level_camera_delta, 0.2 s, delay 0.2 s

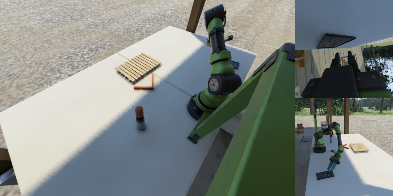R 640 478 788, 85 51 10, -12 1 99, 26. Camera 1297, 0 80 59, 100 0 0

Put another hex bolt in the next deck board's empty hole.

R518513499501487496500
